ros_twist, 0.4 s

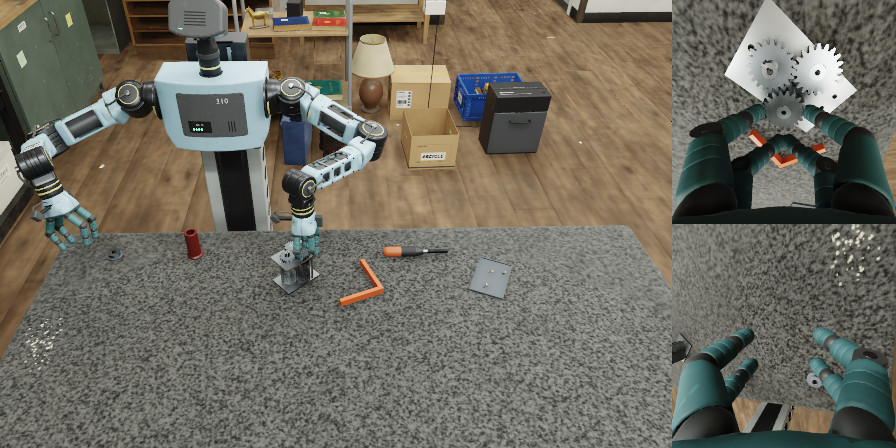R 503 -310 206, 23 28 -93, -12 -94 -32, 59, tips 19 -38 131, 19 38 131, -19 38 131, -19 -38 131. L 463 284 120, 4 7 -100, -98 17 -3, 36, tips 19 26 130, 19 -26 130, -19 -5 130, -19 4 130. Base. Camera 1596 346 1146, -77 1 -63, 2 100 0

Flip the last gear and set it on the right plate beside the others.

right_twist: {linear: {x: 0.000, y: -0.001, z: -0.001}, angular: {x: 0.00, y: 0.00, z: 0.00}}
right_gripper: {position: 0.059}
right_thumb: {thumb_x: 0.000, thumb_y: 0.000, thumb_z: 0.000}
right_index: {index_x: 0.000, index_y: 0.000, index_z: 0.000}
right_middle: {middle_x: 0.000, middle_y: 0.000, middle_z: 0.000}
right_ring: {ring_x: 0.000, ring_y: 0.000, ring_z: 0.000}
left_twist: {linear: {x: -0.002, y: 0.001, z: -0.014}, angular: {x: -0.01, y: -0.01, z: 0.00}}
left_gripper: {position: 0.020}
left_thumb: {thumb_x: 0.000, thumb_y: 0.000, thumb_z: 0.000}
left_index: {index_x: 0.000, index_y: 0.000, index_z: 0.000}
left_middle: {middle_x: 0.000, middle_y: 0.000, middle_z: 0.000}
left_ring: {ring_x: 0.000, ring_y: 0.000, ring_z: 0.000}
cmd_vel: {linear: {x: 0.000, y: 0.000}, angular: {z: 0.000}}
